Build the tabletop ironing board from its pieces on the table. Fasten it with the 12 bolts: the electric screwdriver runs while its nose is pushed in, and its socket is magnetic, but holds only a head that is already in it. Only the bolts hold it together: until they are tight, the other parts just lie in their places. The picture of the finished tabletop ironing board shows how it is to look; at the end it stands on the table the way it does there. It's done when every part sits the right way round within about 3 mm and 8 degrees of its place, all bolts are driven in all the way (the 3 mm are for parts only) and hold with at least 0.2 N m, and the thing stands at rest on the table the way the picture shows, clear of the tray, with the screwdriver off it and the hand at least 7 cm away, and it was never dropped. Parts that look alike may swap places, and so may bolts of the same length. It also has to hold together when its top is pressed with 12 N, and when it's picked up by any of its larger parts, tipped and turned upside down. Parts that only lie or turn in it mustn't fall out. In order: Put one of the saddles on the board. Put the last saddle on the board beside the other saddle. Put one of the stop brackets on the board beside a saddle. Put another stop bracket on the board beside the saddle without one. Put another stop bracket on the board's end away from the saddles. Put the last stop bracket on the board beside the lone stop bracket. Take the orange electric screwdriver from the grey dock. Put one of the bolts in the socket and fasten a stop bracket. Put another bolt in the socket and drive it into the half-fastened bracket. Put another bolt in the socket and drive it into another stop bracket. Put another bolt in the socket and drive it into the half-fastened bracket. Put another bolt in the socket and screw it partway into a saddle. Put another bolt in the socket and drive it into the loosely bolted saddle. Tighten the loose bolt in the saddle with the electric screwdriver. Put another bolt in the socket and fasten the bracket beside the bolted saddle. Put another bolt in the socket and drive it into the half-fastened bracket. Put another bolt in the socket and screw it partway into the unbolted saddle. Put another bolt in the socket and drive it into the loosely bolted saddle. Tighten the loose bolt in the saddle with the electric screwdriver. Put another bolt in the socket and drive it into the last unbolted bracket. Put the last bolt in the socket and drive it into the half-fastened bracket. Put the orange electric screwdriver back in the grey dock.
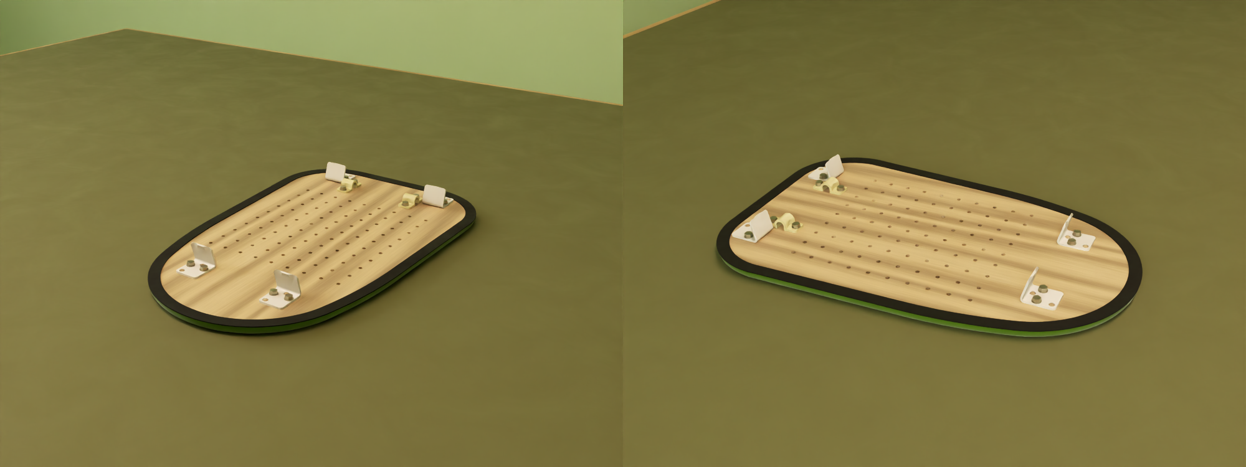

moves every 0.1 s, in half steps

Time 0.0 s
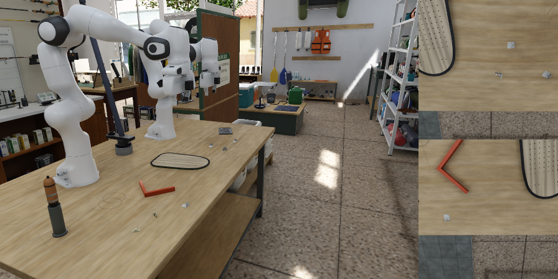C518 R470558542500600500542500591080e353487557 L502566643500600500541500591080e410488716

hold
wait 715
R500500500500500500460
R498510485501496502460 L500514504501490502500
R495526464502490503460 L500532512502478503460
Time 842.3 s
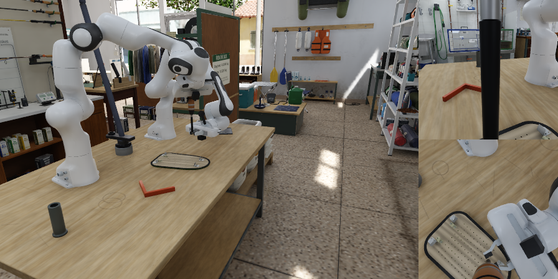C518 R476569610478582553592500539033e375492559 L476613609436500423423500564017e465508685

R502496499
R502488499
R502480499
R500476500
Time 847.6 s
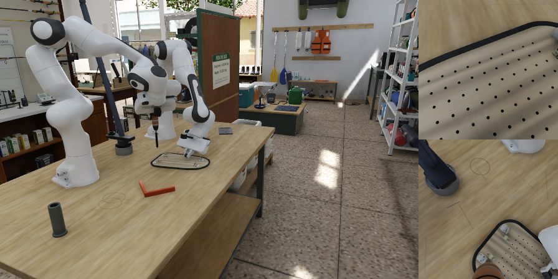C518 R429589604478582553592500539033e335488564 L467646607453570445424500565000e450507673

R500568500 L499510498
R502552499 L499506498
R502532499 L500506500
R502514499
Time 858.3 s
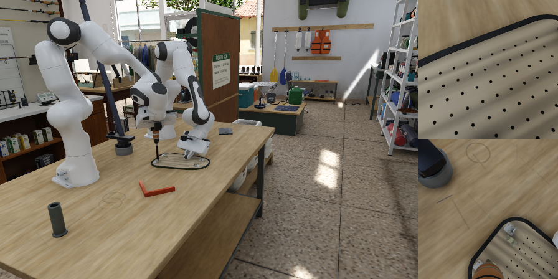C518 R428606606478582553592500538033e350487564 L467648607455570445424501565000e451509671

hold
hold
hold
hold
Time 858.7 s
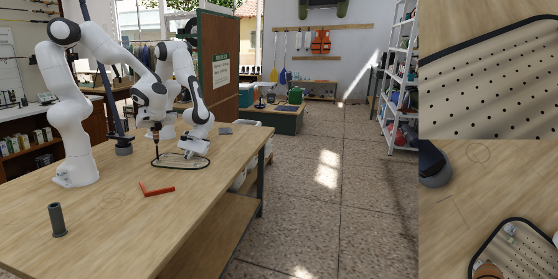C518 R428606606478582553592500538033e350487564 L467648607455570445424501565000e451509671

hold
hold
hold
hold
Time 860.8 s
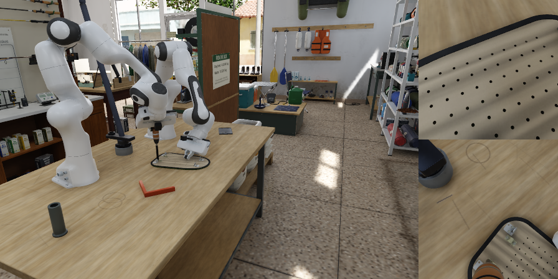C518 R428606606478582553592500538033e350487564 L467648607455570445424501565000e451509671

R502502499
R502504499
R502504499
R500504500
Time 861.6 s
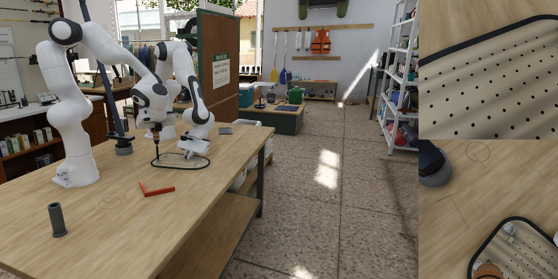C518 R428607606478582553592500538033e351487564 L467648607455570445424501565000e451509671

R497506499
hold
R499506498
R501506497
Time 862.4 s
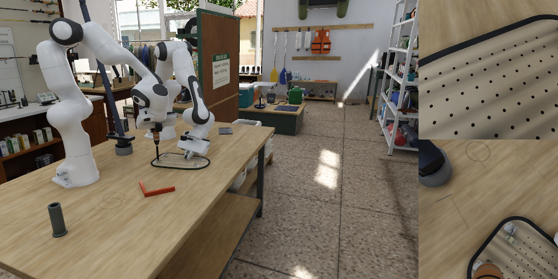C518 R428608606477582553592501538033e352487564 L467648607455570445424501565000e451509671

hold
R497506499
R499506498
hold
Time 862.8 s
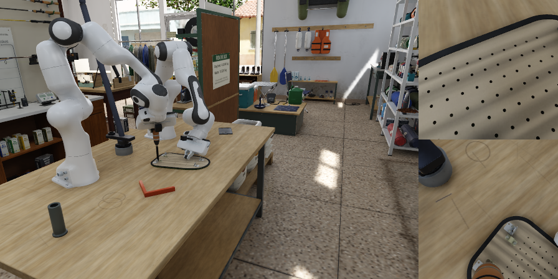C518 R428608606478582553592500538033e352487564 L467648607455570445424501565000e451509671

R500506500
hold
hold
hold
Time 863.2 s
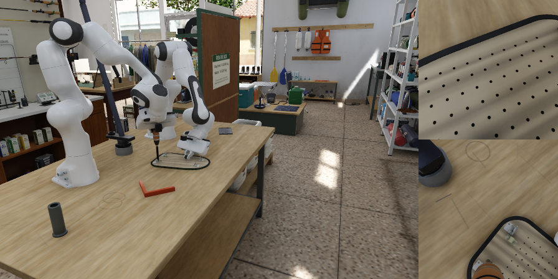C518 R428608606478582553592501538033e352487564 L467648607455570445424501565000e451509671

hold
R500506500
hold
hold
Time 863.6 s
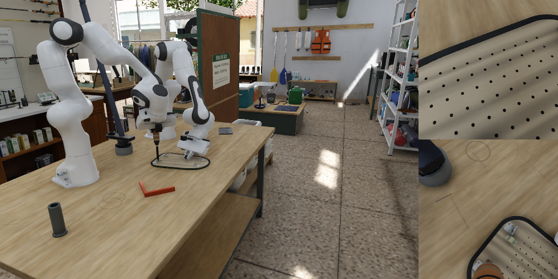C518 R428608606477582553592501538033e352487564 L467648607455570445424501565000e451509671

R497506499
hold
hold
R500506500
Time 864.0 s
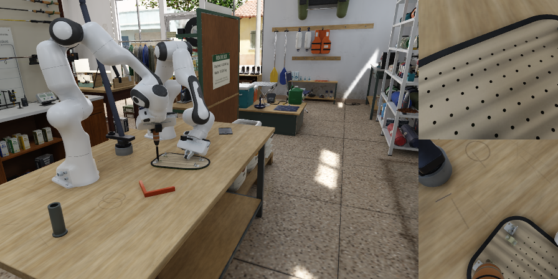C518 R428608606478582553592500538033e352487564 L467648607455570445424501565000e451509671

hold
hold
hold
hold
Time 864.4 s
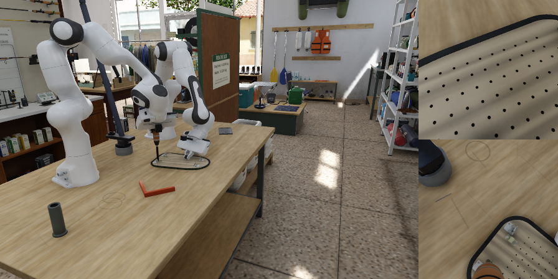C518 R428608606477582553592501538033e352487564 L467648607455570445424501565000e451509671

hold
hold
hold
R500506500
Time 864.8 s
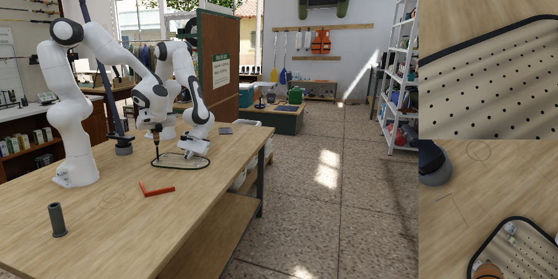C518 R428608606477582553592501539033e352487564 L467648607455570445424501565000e451509671

hold
hold
hold
hold
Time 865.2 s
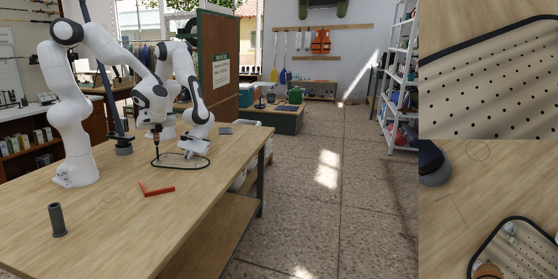C518 R428608606477582553592501538033e353487564 L467648607455570445424501565000e451509671

hold
hold
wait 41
R498502501
R498492501499500498500
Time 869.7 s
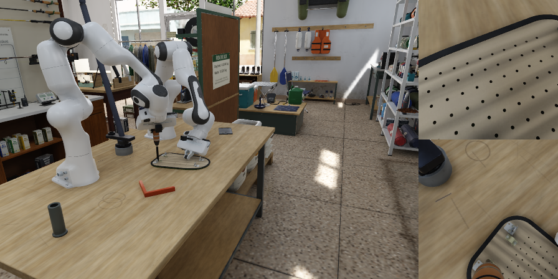C518 R428608606478582553592501538033e352487564 L467648607455570445424501565000e451509671

R500484500
R500480500
R506480499
R515488494
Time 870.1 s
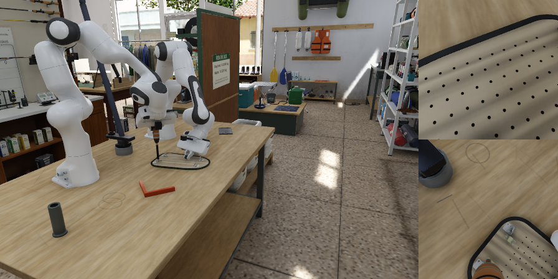C518 R428605606478582552592500538033e349487564 L467648607455570445424501565000e451509671

R521496492
R521502492
R518506494
R510508497
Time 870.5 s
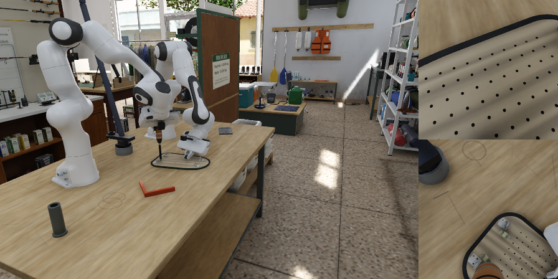C518 R432605604478582552592500538033e353487563 L467648607455570445424501565000e451509671

R504508500
R500506500
R500506500
R500506500
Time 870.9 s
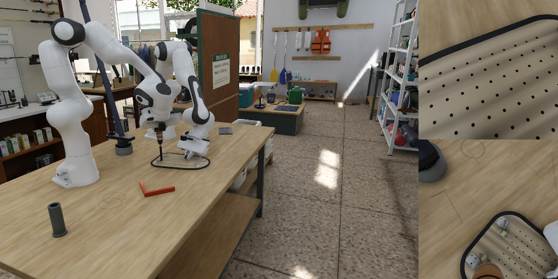C518 R433607604478582553592500538033e355487563 L467648607455570445424501565000e451509671

R500506500
R500506500
R500506500
hold
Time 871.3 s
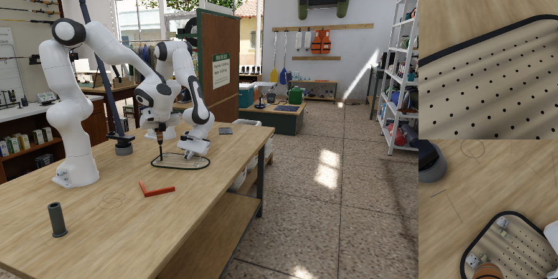C518 R433607604478582553592500538033e356487563 L467648607455570445424501565000e451509671

R498506501
hold
hold
R500506500
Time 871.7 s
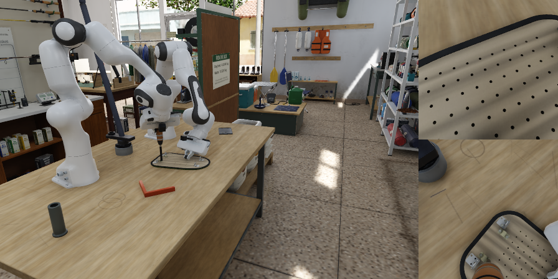C518 R433607604478582552592500538033e356487563 L467648607455570445424501565000e451509671

hold
hold
hold
hold
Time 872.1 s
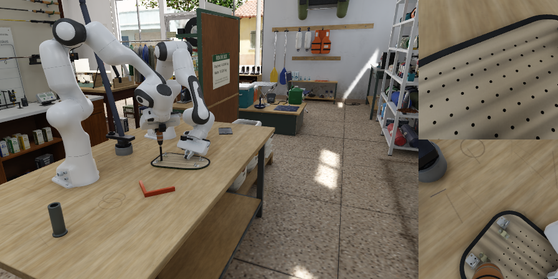C518 R433608604478582552592500538033e356488563 L467648607455570445424501565000e451509671

hold
R500506500
hold
hold
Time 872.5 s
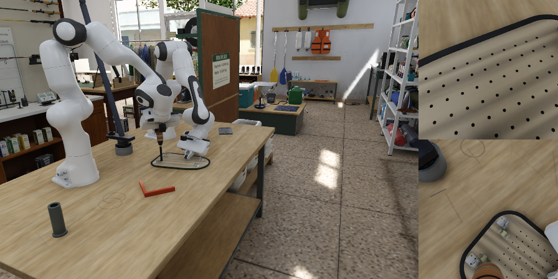C518 R433608604478582553592501538033e356488563 L467648607455570445424501565000e451509671

R498506501
hold
hold
hold
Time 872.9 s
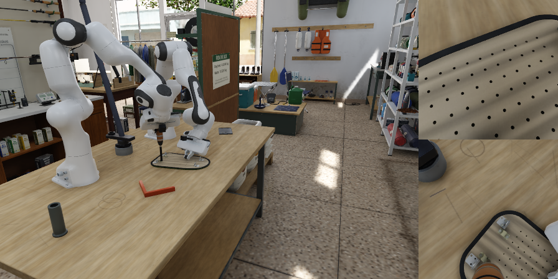C518 R433608604478582552592500538033e356488563 L467648607455570445424501565000e451509671

hold
hold
R500506500
hold
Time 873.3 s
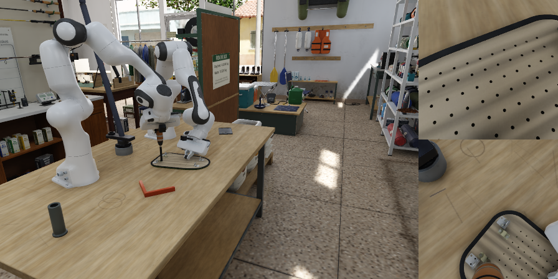C518 R433608604478582552592500538033e357488563 L467648607455570445424501565000e451509671

hold
hold
R498506501
hold
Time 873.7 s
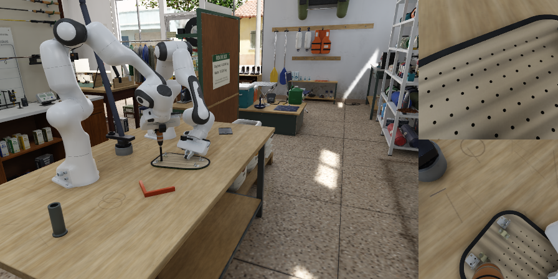C518 R433608604477582552592500539033e357488563 L467648607455570445424501565000e451509671

hold
hold
hold
hold
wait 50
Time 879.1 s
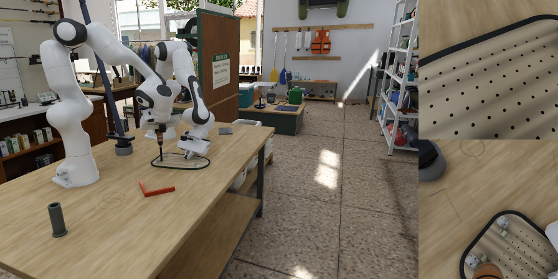C518 R433608604478582552592500538033e357488563 L467648607455570445424501565000e451509671

R498500501
R497492499
R497482499
R500474500
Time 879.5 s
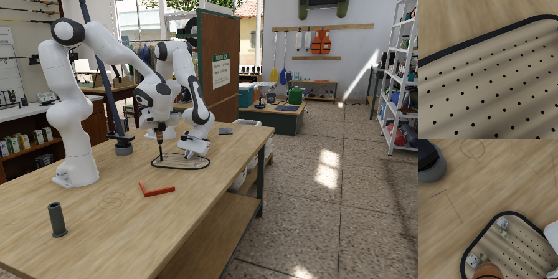C518 R433606604478582553592500538033e355487563 L467648607455570445424501565000e451509671

R502460499
R502452496
R504454491 L498502501
R505466485 L499490503
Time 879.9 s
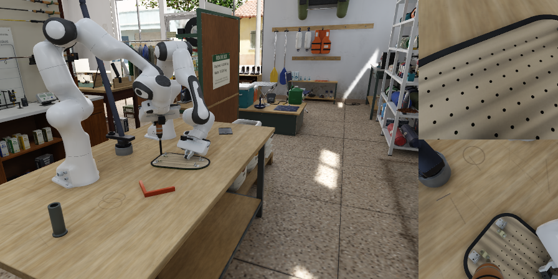C518 R433597603478582552592500538033e347487564 L467647607454570446424501565000e451509671

R505480488 L508470514
L523450524501502502511
L549444529502514499500
L571452531505532497500
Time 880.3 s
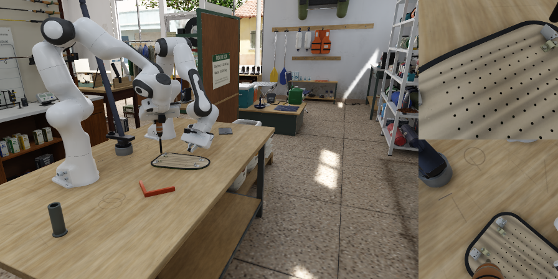C518 R434595602478582553592500538033e346487564 L472639611452571448427500568004e450503678

L588468528506548494500
L595482524507556492500
L599490524507560489500
L598492526506562487500
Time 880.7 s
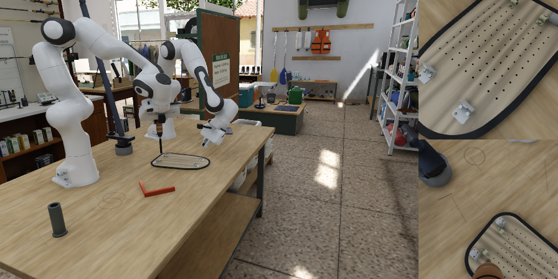C518 R434595602478582552592500538033e346487564 L494634617440577477464500593011e457507678

L595494533504562486500
L590494536502560487500
L586494541500560488500
L581496544499562487500e517524486
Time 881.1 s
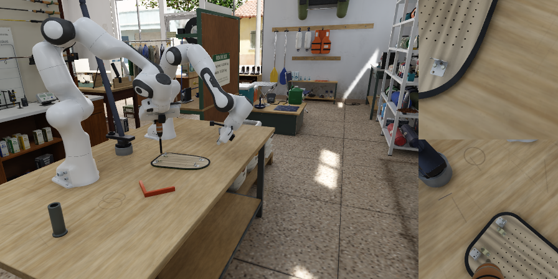C518 R434595602478582552592500538033e346487564 L513632626444582505510500600011e463513675

L577498550498560485500
L573498550496560486500
L572498557496560489500
L567498560494562490500
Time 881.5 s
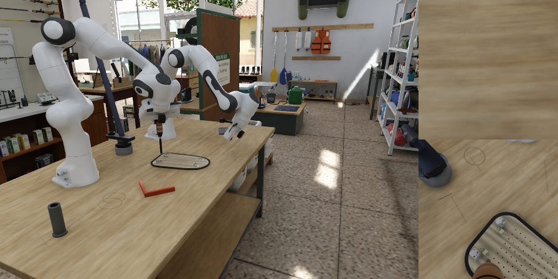C518 R434595602478582553592500538033e346487564 L529632637459587525553500585011e466516674

L563498565493562488500
L559498570491562489500
L552500578490560490500
L546500584488560491500
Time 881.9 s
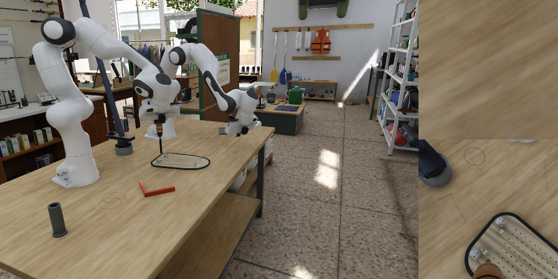C518 R434595602478582553592500538033e346487564 L541632653479592534585500553011e467513678

L540500585487562494500
L537502587487562494500
L529502590485560495500
L522502589486560496500
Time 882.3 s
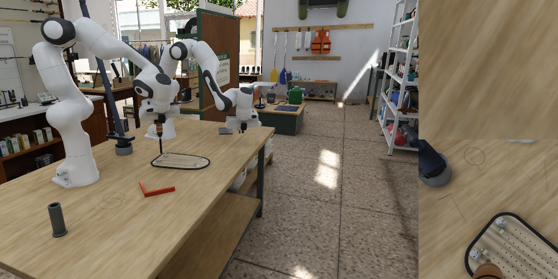C518 R434595602478582553592500538033e346487564 L548632670495595531599500514011e466507687

L514502589486560499500
L506504587487560501500
L497504587488560503500
L487504586486560504500
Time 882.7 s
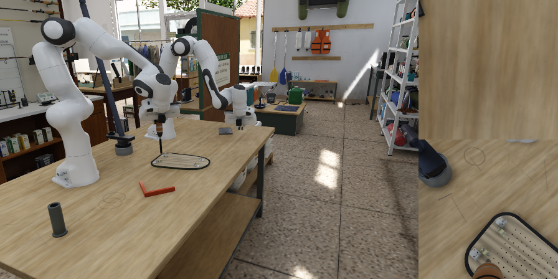C518 R434595602478582553592500538033e346487564 L549633691508598520593500463011e466502699

L477506587487558505500
L469508587488558507500
L460510586489560509500
L453510590492560509500
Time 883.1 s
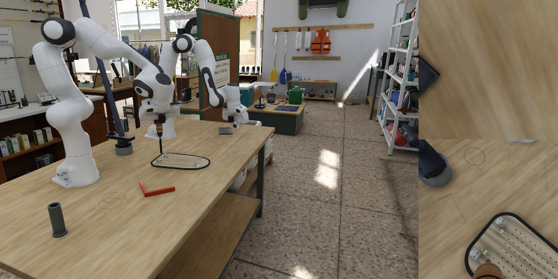C518 R434595602478582553592500538033e346487564 L543634707510599509571499430011e464498712

L444512588493560511500
L443512586493558511500
L447516579495554512500
L453522571497548511500
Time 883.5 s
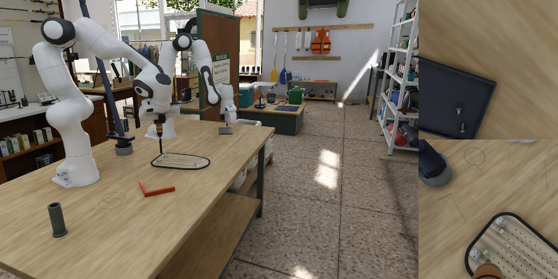C518 R434595602478582553592500538033e346487564 L530637727503600501530500404011e461496723

L466532552498534508500
L480538533499520505500e527518514
L492540514
L499536505501502502500
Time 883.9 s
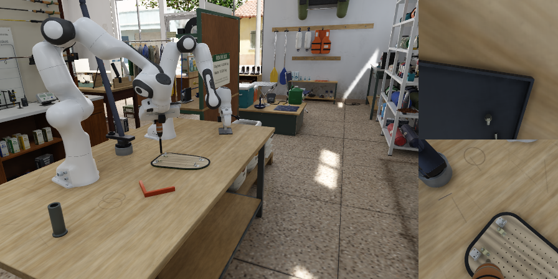C518 R434595602478582553592500538033e346487564 L526644734500600499516499401011e466499728

L500524500
hold
hold
hold
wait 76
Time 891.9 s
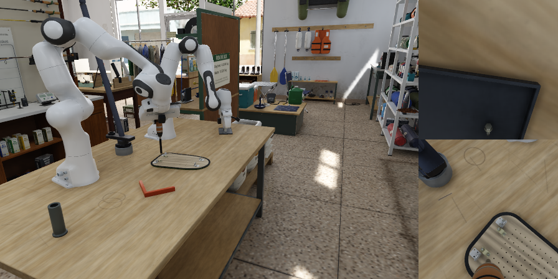C518 R434595602478582553592500538033e346487564 L526647734500600500516500401011e469501728

L500504500500502500500
L498512501500504500500
L497514499500504500500
L499512498
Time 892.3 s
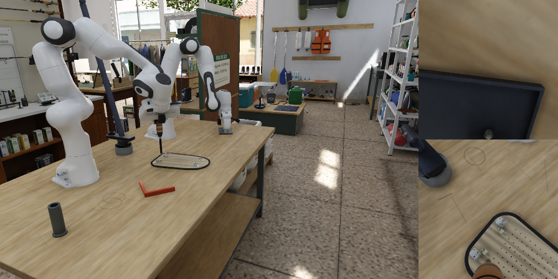C518 R434595602478582553592500538033e346487564 L526649734500600500514500401011e470502728

L502506499
L501506502
hold
L500504500
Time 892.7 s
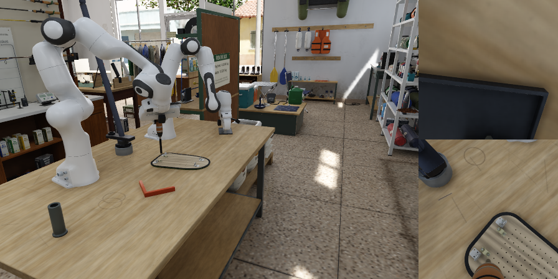C518 R434595602478582553592500538033e346487564 L526650734500600500514500401011e471503728

L500502500
hold
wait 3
L500500500500500500497
hold
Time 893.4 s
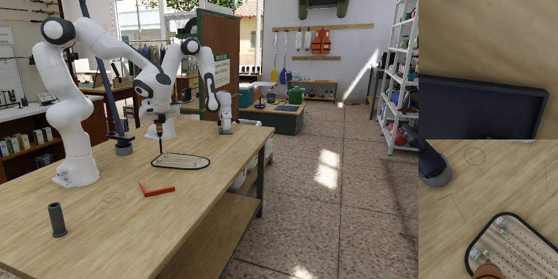C518 R434595602478582553592500538033e346487564 L526651734500600500514500401011e472504729

L500500500500500500509
L500500500500500500497
hold
hold
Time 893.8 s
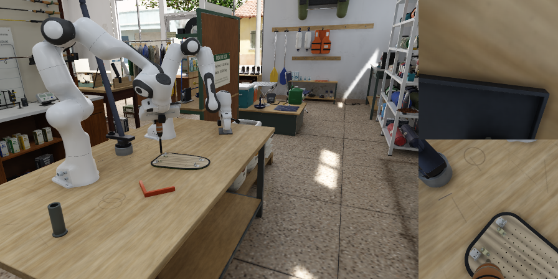C518 R434595602478582553592500538033e346487564 L526651734500600500514500401006e472504729

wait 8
L502498499
L504490500
L506486499
L511494498
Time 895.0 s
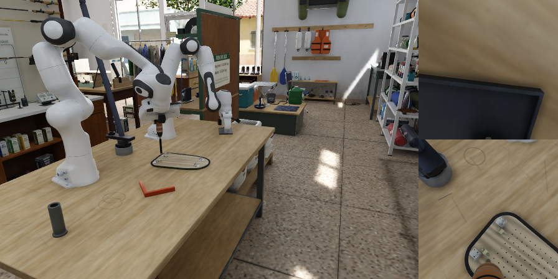C518 R434595602478582553592500538033e346487564 L527649733500600500514500401006e470503728

L511504498
L507508500
L503506501
L498506501
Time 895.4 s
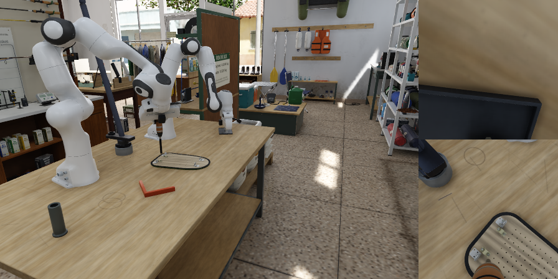C518 R434595602478582553592500538033e346487564 L529650733500600500514500401006e472504728

hold
L500502500
L500500500500502500505
L500500500
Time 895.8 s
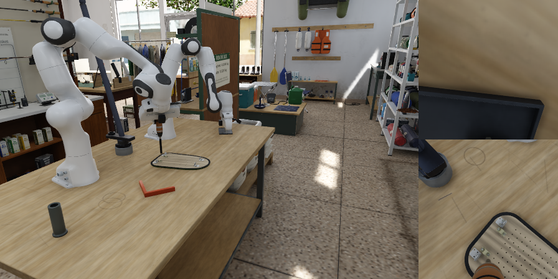C518 R434595602478582553592500538033e346487564 L528651733500600500514500401006e472504729

L500500500500500500500
hold
L500498500
L500488500
